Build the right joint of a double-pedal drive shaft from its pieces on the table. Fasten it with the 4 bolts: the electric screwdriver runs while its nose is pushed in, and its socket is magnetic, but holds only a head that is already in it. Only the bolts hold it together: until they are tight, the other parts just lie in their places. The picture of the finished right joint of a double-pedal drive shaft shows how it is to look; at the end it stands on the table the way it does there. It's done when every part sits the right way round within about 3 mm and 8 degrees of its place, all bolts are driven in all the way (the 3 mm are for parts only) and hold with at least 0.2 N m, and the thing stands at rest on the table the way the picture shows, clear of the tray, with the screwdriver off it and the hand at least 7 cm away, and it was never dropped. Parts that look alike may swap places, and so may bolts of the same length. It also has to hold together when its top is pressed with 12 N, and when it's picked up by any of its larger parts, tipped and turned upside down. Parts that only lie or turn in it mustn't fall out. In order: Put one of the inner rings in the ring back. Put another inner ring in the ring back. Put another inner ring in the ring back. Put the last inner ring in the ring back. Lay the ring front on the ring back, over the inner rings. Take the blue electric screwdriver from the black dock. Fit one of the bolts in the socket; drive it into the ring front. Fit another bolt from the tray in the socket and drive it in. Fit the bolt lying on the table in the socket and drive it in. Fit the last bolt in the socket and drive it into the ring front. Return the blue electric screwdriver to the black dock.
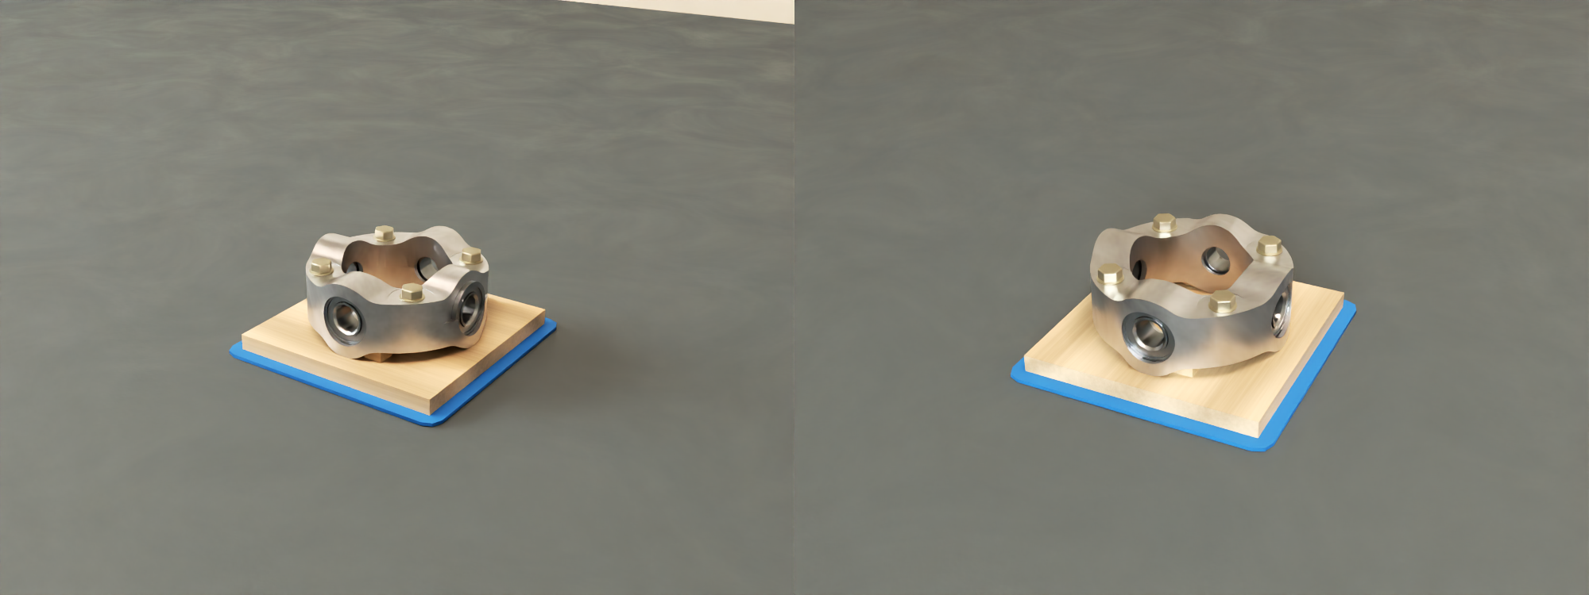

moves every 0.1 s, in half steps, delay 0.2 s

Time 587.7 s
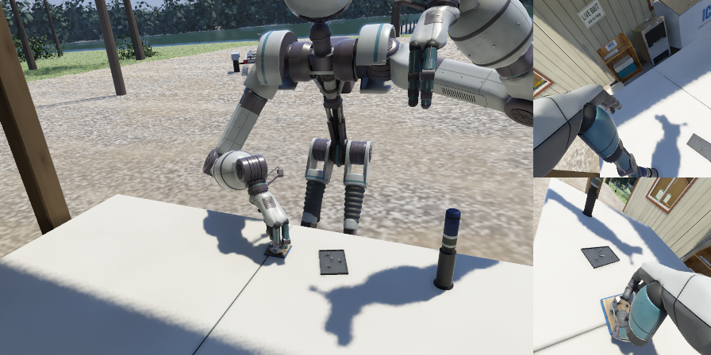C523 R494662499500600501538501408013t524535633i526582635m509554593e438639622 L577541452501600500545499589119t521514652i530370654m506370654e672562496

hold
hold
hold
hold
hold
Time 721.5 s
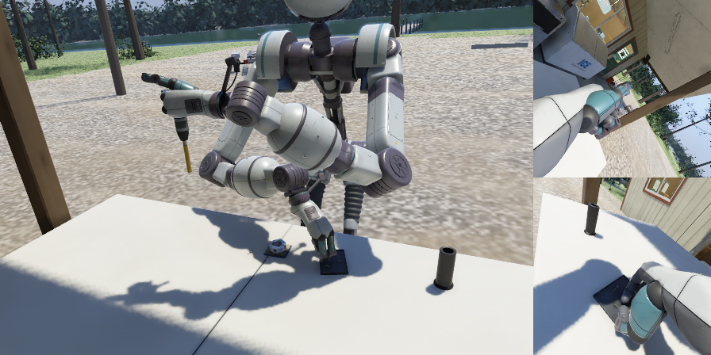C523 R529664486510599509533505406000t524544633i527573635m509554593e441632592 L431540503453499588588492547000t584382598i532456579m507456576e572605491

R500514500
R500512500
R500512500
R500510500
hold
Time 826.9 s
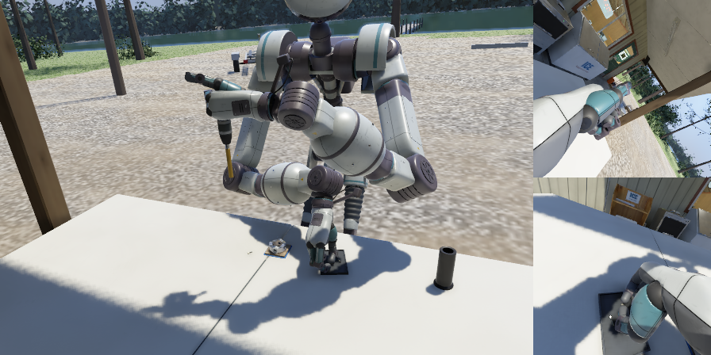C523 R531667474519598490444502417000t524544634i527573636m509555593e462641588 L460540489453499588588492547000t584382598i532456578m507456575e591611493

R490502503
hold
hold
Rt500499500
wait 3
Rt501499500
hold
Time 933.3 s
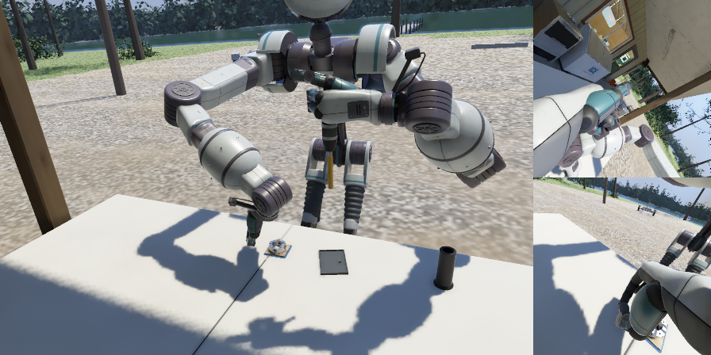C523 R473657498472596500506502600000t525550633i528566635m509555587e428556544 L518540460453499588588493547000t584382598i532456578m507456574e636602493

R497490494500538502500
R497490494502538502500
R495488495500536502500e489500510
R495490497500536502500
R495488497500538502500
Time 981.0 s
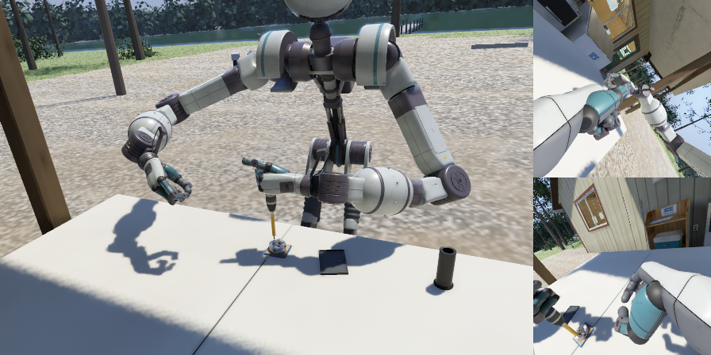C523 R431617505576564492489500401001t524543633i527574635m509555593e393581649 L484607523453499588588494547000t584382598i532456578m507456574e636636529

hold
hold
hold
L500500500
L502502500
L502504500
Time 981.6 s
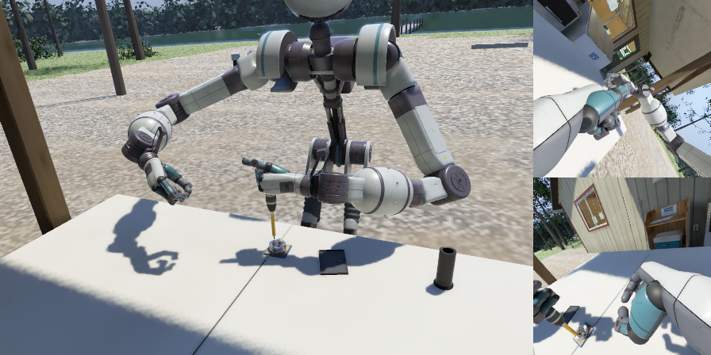C523 R431617505576564492489500401001t524543633i527574635m509555593e393581649 L484607523453499588588494547000t584382598i532456578m507456574e636636529

hold
L500502502
L500502500
Le501498496
hold
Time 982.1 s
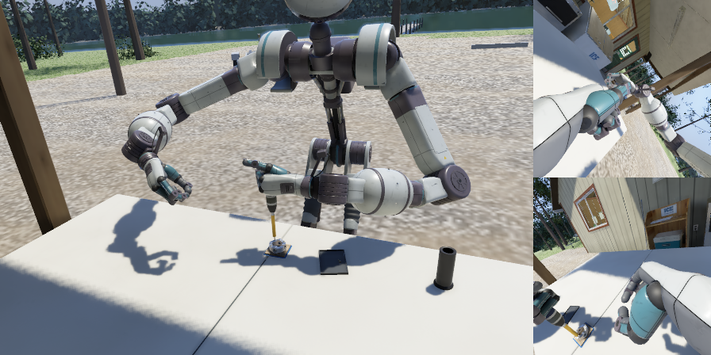C523 R431617505576564492489500401001t524543633i527574635m509555593e393581649 L484608523453499588588494547000t584382598i532456578m507456574e636637529

L500502500
hold
L500502500
hold
L502502500
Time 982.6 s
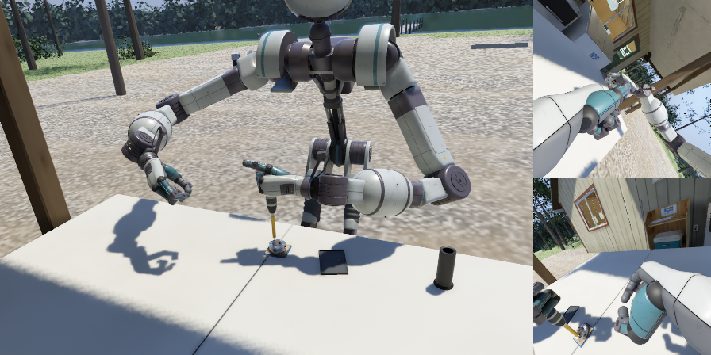C523 R431617505576564492489500401001t524543633i527574635m509555593e393581649 L484609522453499588588494547000t584382598i532456578m507456574e636637529

L502502500
L502502500
L500502500
L500502500
hold
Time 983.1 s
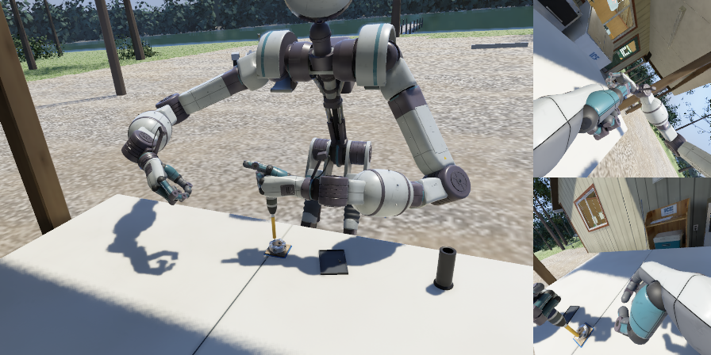C523 R431617505576564492489500401001t524543633i527574635m509555593e393581649 L484609522453499588588494547000t584382598i532456578m507456574e636637529

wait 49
L500502500
L500504500
L500506500
L500508500
L500510500
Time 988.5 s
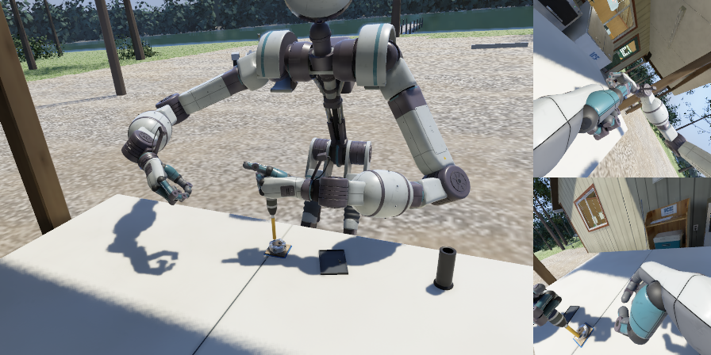C523 R431617505576564492489500401001t524543633i527574635m509555593e393581649 L484610522453499588588494547000t584382598i532456578m507456574e636637530

R500500500 L500512500
L498510500
hold
L500508500
hold
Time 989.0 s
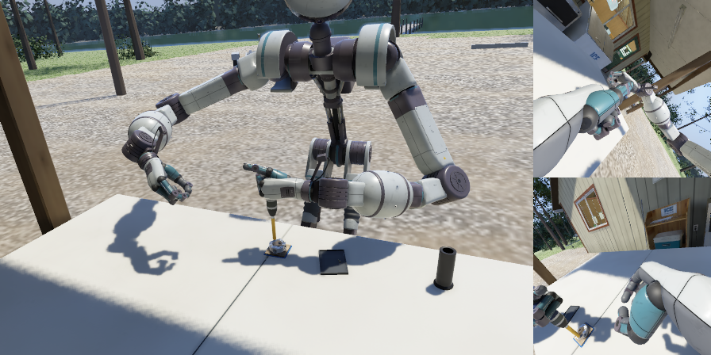C523 R431617505576564492489500401001t524543633i527574635m509555593e393581649 L484612523453500588588494547000t584382598i532456578m507456574e636637530

hold
hold
hold
hold
hold
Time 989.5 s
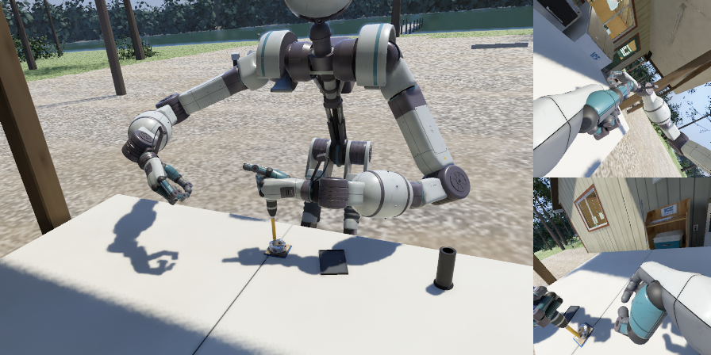C523 R431617505576564492489500401001t524543633i527574635m509555593e393581649 L484612523453501588588494547000t584382598i532456578m507456574e636637530

hold
L502506498
hold
L500506498
hold
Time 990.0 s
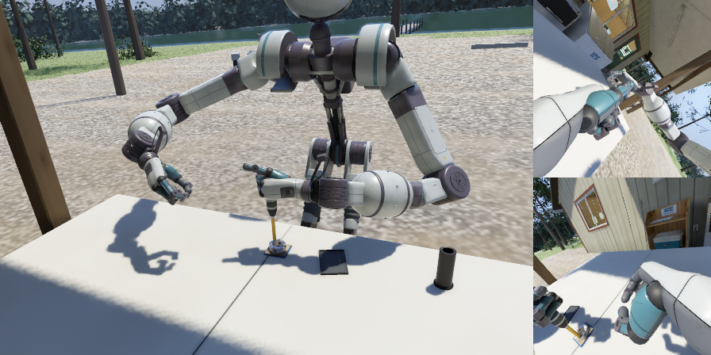C523 R431617505576564492489500401001t524543633i527574635m509555593e393581649 L484612523453501588588494547000t584382598i532456578m507456574e636637530

hold
L500508498
hold
L500506500
hold
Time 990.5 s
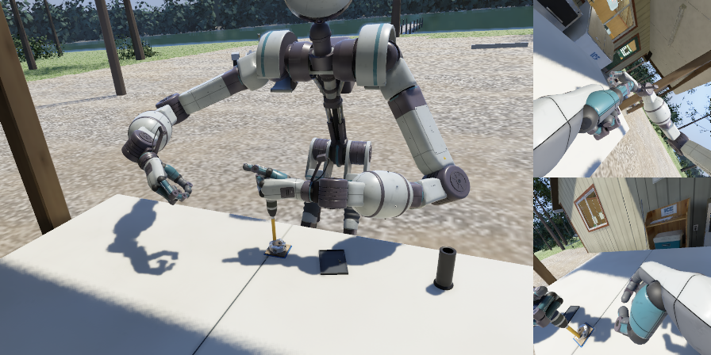C523 R431617505576564492489500401001t524543633i527574635m509555593e393581649 L484612522453500588588494547000t584382598i532456578m507456574e636637530

L502508500
L502508498
hold
hold
hold
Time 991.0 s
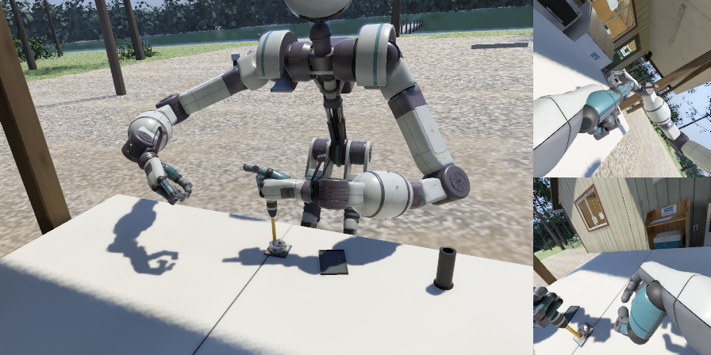C523 R431617505576564492489500401001t524543633i527574635m509555593e393581649 L484612523453501588588494547000t584382598i532456578m507456574e636637530

hold
hold
hold
hold
L500508498
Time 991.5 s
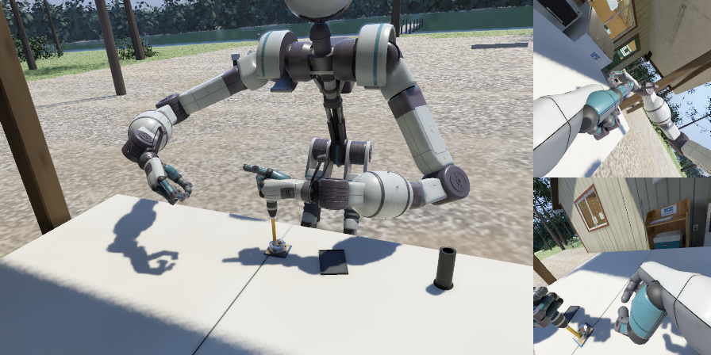C523 R431617505576564492489500401001t524543633i527574635m509555593e393581649 L484612523453500588588494547000t584382598i532456578m507456574e636637530

hold
hold
hold
L500508500
hold
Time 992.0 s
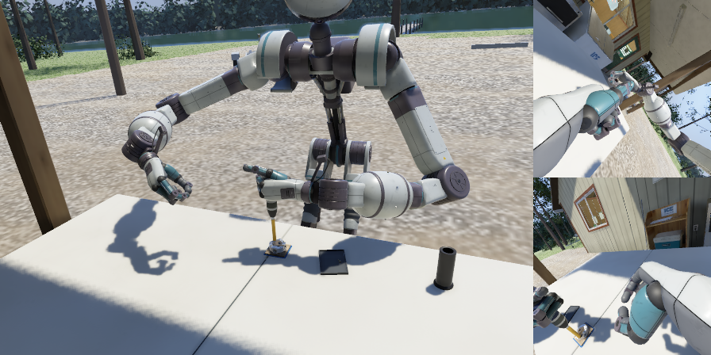C523 R431617505576564492489500401001t524543633i527574635m509555593e393581649 L484613522453500588588494547000t584382598i532456578m507456574e636638530

hold
L500508498
hold
hold
L500506500
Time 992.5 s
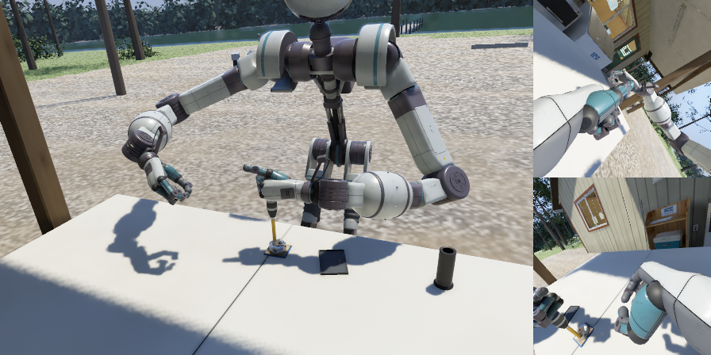C523 R431617505576564492489500401001t524543633i527574635m509555593e393581649 L484613523453501588588494547000t584382598i532456578m507456574e636638530

hold
hold
hold
hold
hold
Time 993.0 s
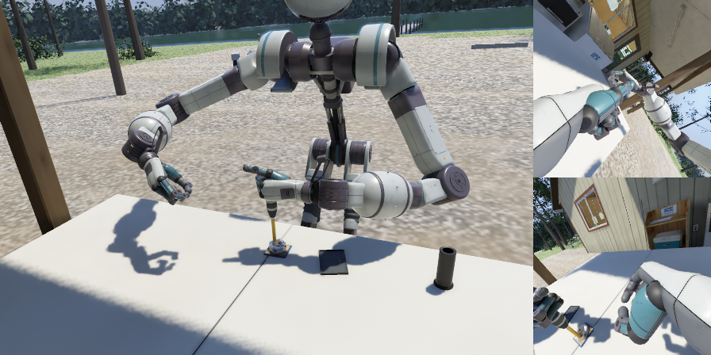C523 R431617505576564492489500401001t524543633i527574635m509555593e393581649 L484613523452501588588494548000t584382598i532456578m507456574e636638530

hold
hold
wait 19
L500500498
L496498503500500500500
L491504518493500495500e502492490
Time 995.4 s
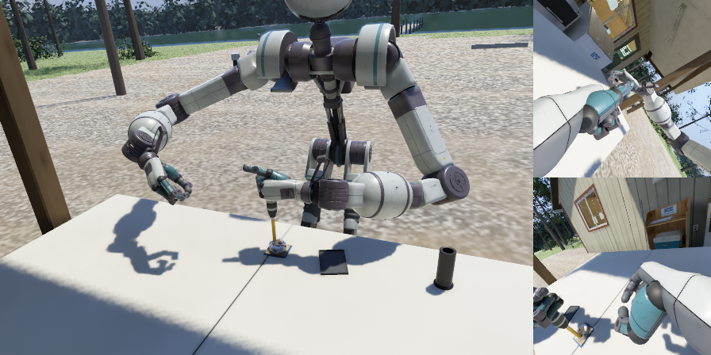C523 R431617505576564492489500401001t524543633i527574635m509555593e393581649 L484613523453501588588494547000t584382598i532456578m507456574e636638530

L482512531484500490500
L477520538478500489500
L478524540476500487500e496484472
L481526537476500487500
L485528533478500487500
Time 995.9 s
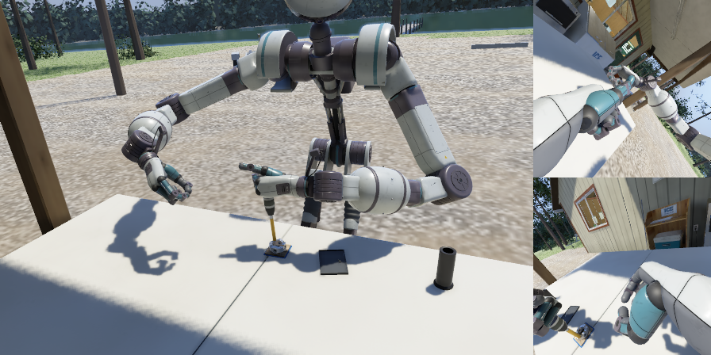C523 R431617505576564492489500401001t524543633i527574635m509555593e393581649 L481615528453513587588494548000t584382598i532456578m507457574e636635526

L486526526480500489500
L489520520485500492500
L494506511
L499496504
L500488502
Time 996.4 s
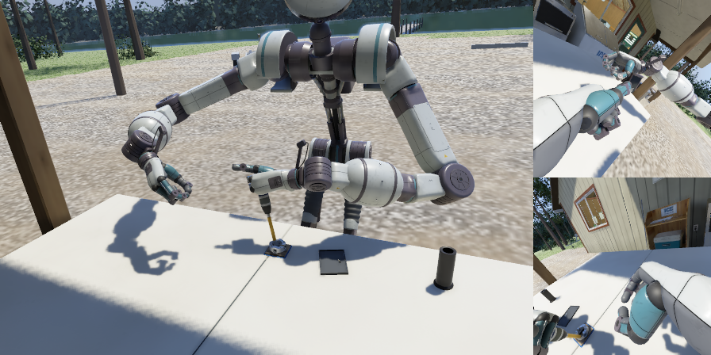C523 R431617505576564492489500401001t524543633i527574635m509555593e393581649 L476622537456536582587494549000t584382598i532456578m507457574e633632520

L499480504e499494494
L497472509
L497472509
L497484507
hold
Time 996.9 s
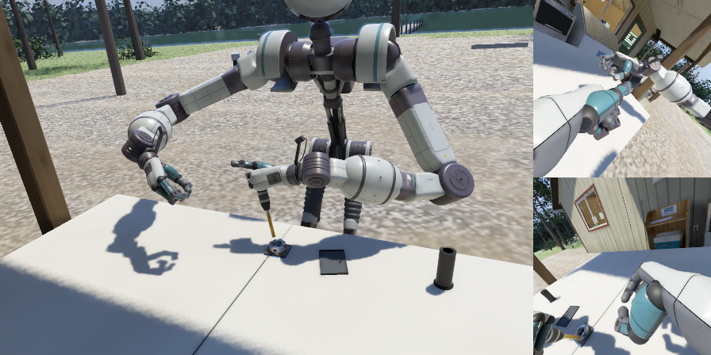C523 R431617505576564492489500401001t524543633i527574635m509555593e393581649 L476618538456534583587494549000t584382598i532456578m507457574e633631519

L500498500
hold
hold
hold
hold
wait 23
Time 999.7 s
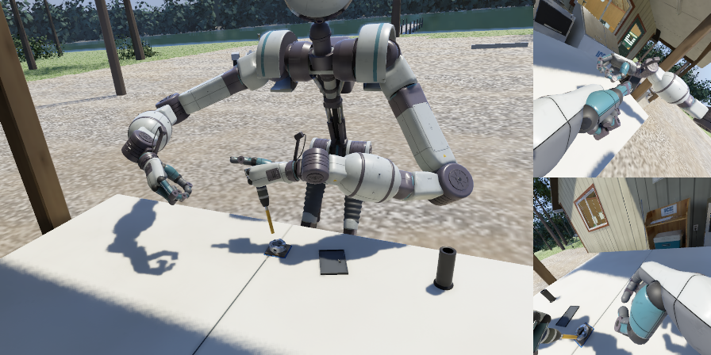C523 R431617505576564492489500401001t524543633i527574635m509555593e393581649 L475616539456534583587494549000t584382598i532456578m507457574e632631519

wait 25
L502492498
L503474495
L512458484500500500500
L529454465502500502500
L547458446505500503500
L559462435505500503500
L562464430505500503500
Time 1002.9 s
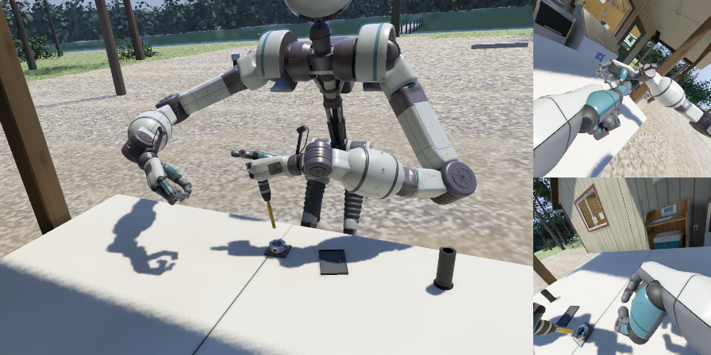C523 R431617505576564492489500401001t524543633i527574635m509555593e393581649 L478609535455533583587494549000t584382598i532456578m507457574e634628516

L560464430504502501500
L558466431506502501500
L560470430507502503500
L564474430507502503500
L566476429507500503500
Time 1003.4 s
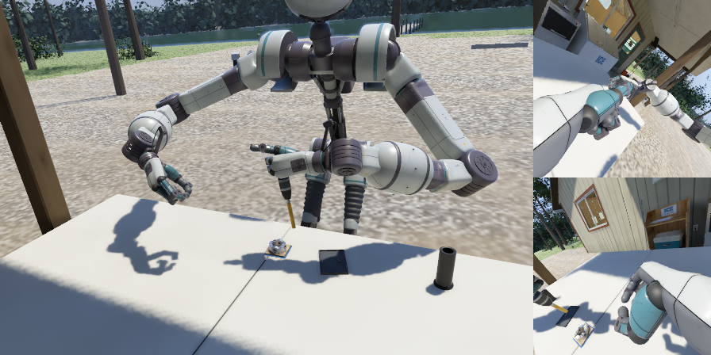C523 R431617505576564492489500401001t524543633i527574635m509555593e393581649 L496598515454526585587494549000t584382598i532456578m507457574e650619515

L564478428507500503500
L564482426507502503500
L563484424507502503500
L564486426507502503500
L564486428507502503500e516486498
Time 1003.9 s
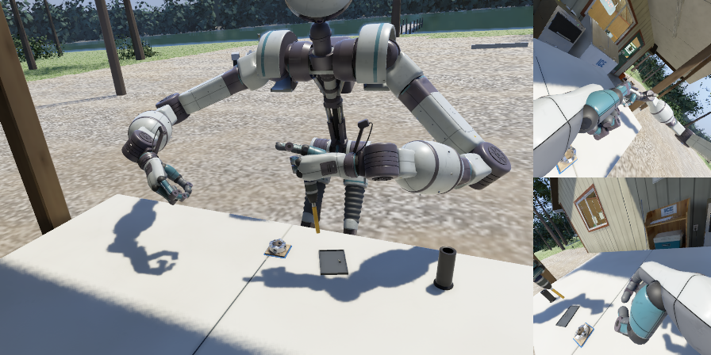C523 R431617505576564492489500401001t524543633i527574635m509555593e393581649 L513592495453519586587494549000t584382598i532456578m507457574e658615516

L566486427507502503500
L566488425507502503500e513484492
L564490428507502503500
L564490428507500503500
L566488425507500503500
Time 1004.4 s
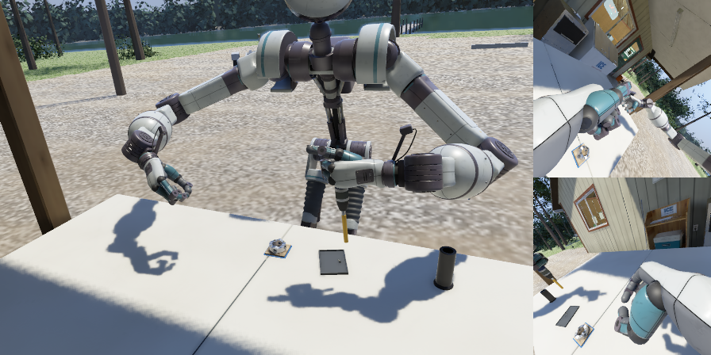C523 R431617505576564492489500401001t524543633i527574635m509555593e393581649 L529588478453511587587493548000t584382598i532456578m507457573e661612516

L566490425507502503500
L558492429507502503500e493484479
L551496436504502501500
L545498447504502501500
L538500460
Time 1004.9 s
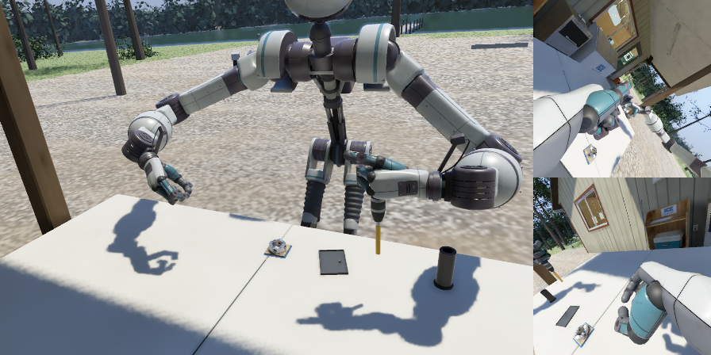C523 R431617505576564492489500401001t524543633i527574635m509555593e393581649 L548585456452502588588493548000t584382598i532456578m507457573e661608511

L526500472502500500500
L515498482500500500500
L507498491
hold
hold
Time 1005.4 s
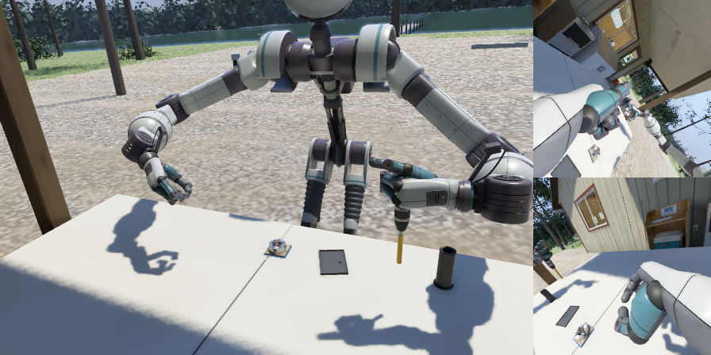C523 R431617505576564492489500401001t524543633i527574635m509555593e393581649 L556585447452499588588493548000t584382598i532456578m507457573e659607509

hold
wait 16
B501502500
B502508500
B504515500
B506522500
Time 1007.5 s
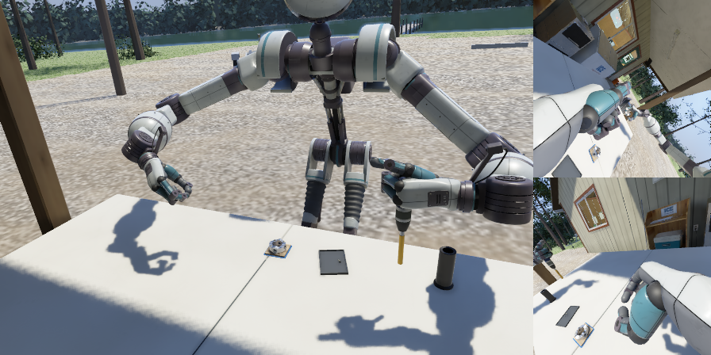C523 R431617504577564492489500401001t524543633i527574635m509555593e394581648 L556585447453500588588493547000t584382598i532456578m507457573e660607508

L506502497500500500500 B508528500
B509532500
B509533500
B508531500
B507528500
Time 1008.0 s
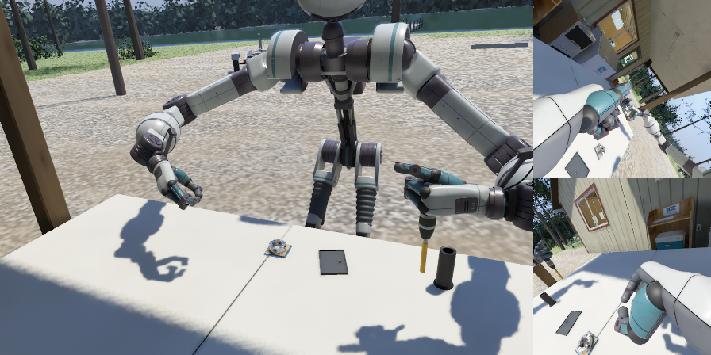C523 R442617495576564492489500401001t524543633i527574635m509555593e402581641 L567585437453499588588493547000t584382598i532456578m507457573e669607501

B506524500
B505518500
B503510500
hold
hold
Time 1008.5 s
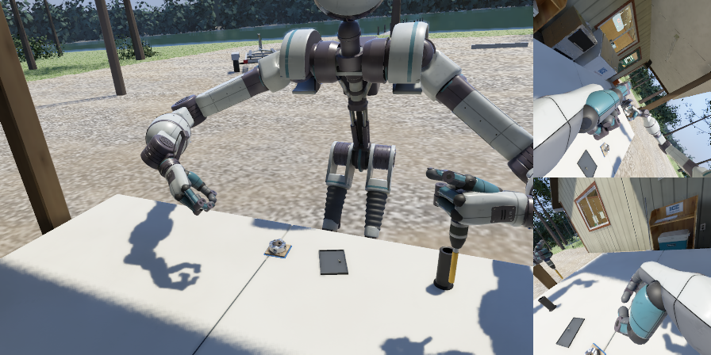C523 R453617485576564492489501401001t524543633i527574635m509555593e414581630 L578585428453499588588493547000t584382598i532456578m507457573e681607490

hold
hold
hold
hold
hold
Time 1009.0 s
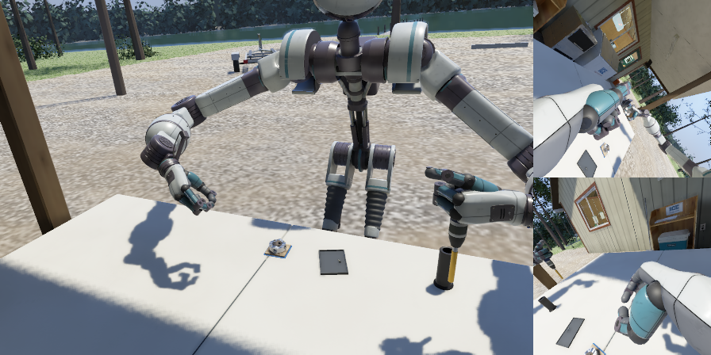C523 R452617486576564492489500401001t524543633i527574635m509555593e414581631 L577585429453499588588493547000t584382598i532456578m507457573e681607491

hold
hold
hold
hold
hold
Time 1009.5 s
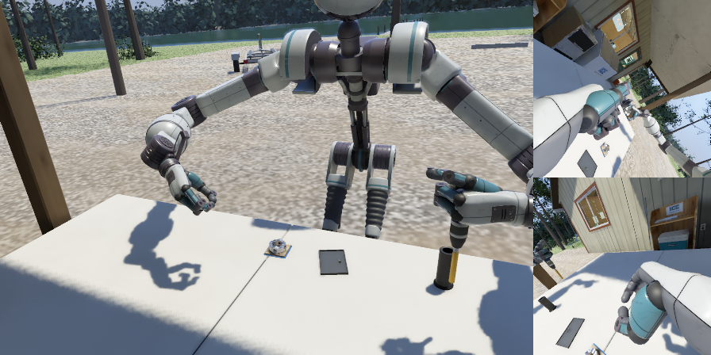C523 R452617486576564492489500401001t524543633i527574635m509555593e414581630 L577585429453499588588493547000t584382598i532456578m507457573e681607490

hold
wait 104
R507492503500492502500t500501500i500499500
R517476508499476504500
R528458514499462504500
R537448519499450506500
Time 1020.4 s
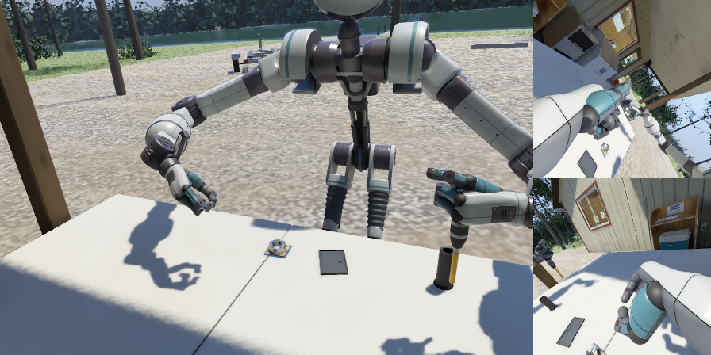C523 R453616487576565495494500400000t524543633i527573635m509555593e414582628 L577585429453499588588493547000t584382598i532456578m507457573e681607490

R541442520499444508500
R547444517499442508500
R553450516499442508500e503500413
R561460515499442508500
R567468514497442507500
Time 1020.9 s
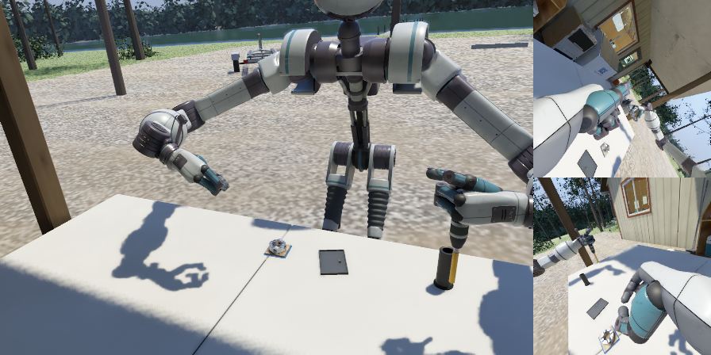C523 R464603493566570528539500408000t524544633i527573635m509555593e414583611 L577585429453499588588493547000t584382598i532456578m507457573e681607490

R571478512495442505500
R574484509495442505500
R578490508495440505500e526506403
R582494508494440503500
R584498508494442503500
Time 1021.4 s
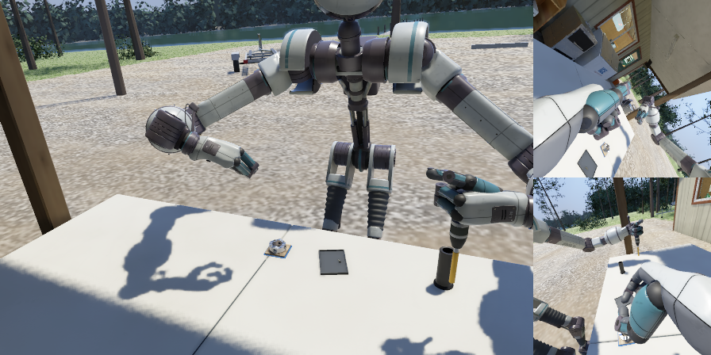C523 R479597497543575551577499436000t524544633i527573635m509555593e418585592 L577585429453499588588493547000t584382598i532456578m507457573e681607490

R584500506493444505500e540506403
R581498504493442505500e530474404
R579496502492442503500e522442406
R581492498492444501500e524424405
R582494494494444499500e532420402
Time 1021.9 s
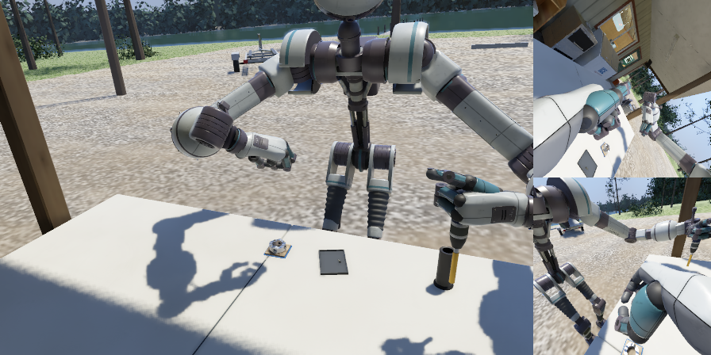C523 R499597500509579560599500485000t524544633i527573635m509555593e426585567 L577585429453499588588493547000t584382598i532456578m507457573e681607490

R579496490493444497500e542418401
R577500486491446497500e550416403
R573500485491446497500e559414408
R567506486491444495500e566426413
R561514489491444495500e567426421
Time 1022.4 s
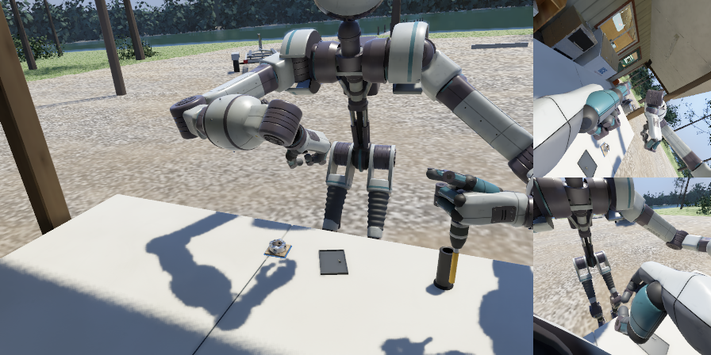C523 R521596497477584549591501542000t524544633i527573635m509555593e440559535 L577585428453499588588493547000t584382598i532456578m507457573e680607490

R551526488493444495500e569420431
R540530486495446495500e572416439
R530540487497446492500e569442447
R525552490499444492500e562484458
R519556489499444490500e561488463
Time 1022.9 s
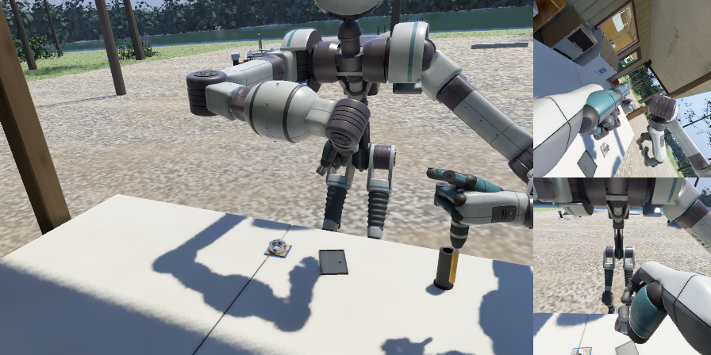C523 R534602492460587528558500582000t524544633i527573635m509555593e459540517 L577585428453499588588493547000t584382598i532456578m507457573e681607490

R512560486499444490500e556486467
R506566487499444490500e554482470
R506566487501444492500e549492474
R506562487499444492500
R507568491499444490500e530526487
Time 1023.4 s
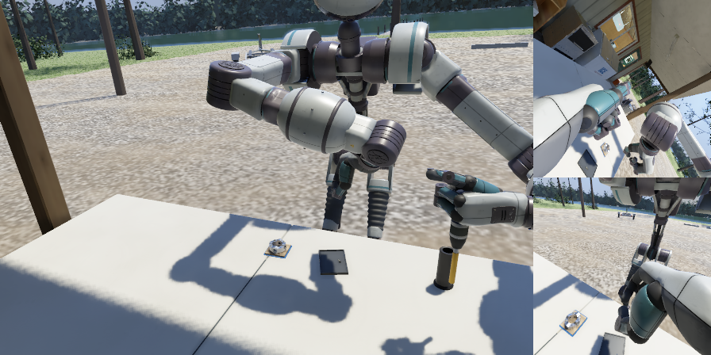C523 R537619488459591507509497600000t524544633i527573635m509555593e473537509 L577585429453499588588493547000t584382598i532456578m507457573e681607490

R505568491499444490500
R506570489500444490500
R508574489501444492500e523524491
R508568487499444490500
R504562489499442490500
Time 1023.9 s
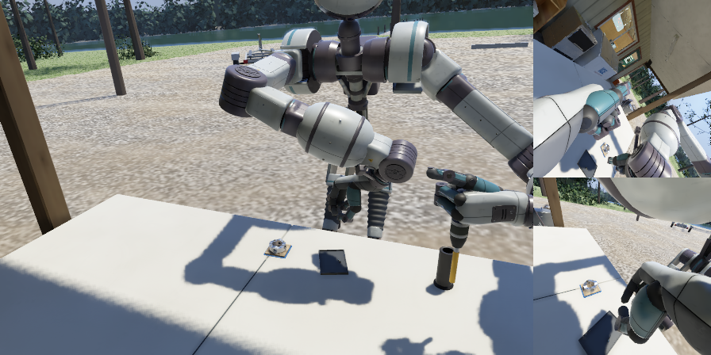C523 R539636484468594490462497593000t524544633i527573635m509555593e479544506 L577585429453499588588493547000t584382598i532456578m507457573e681606491

R499558492499444490500e502506500
R499554494499452492500
R501554494499466494500e495532505
R503552495499480496500
R502546498
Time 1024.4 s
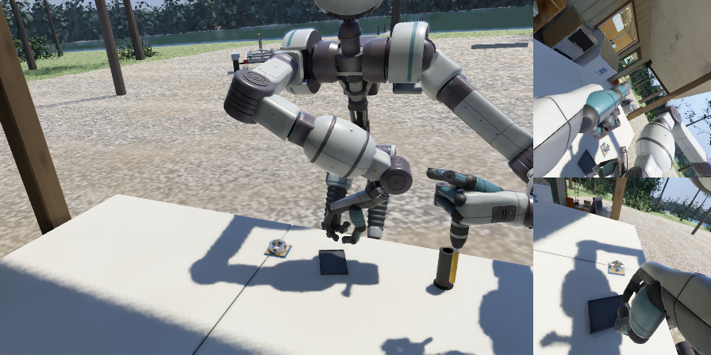C523 R540655480485596478420501560000t524544633i527573635m509555593e482549505 L577585429453499588588493547000t584382598i532456578m507457573e681607490

R500532500
hold
hold
hold
hold
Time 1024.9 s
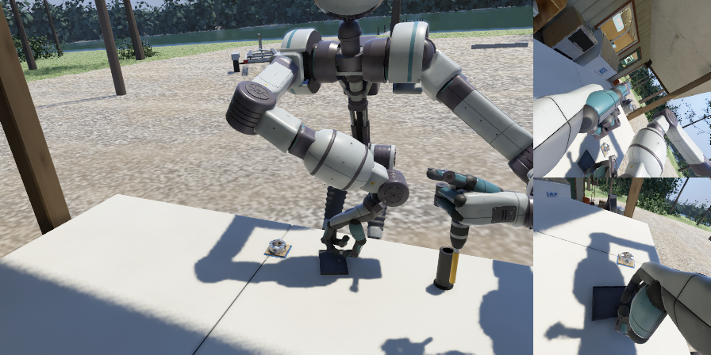C523 R541663480487596477417502555000t524544633i527573635m509555593e483554506 L577585428453499588588493547000t584382598i532456578m507457573e681607490

hold
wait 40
R497502494500502498500
R492504487
R490508489
R495510495
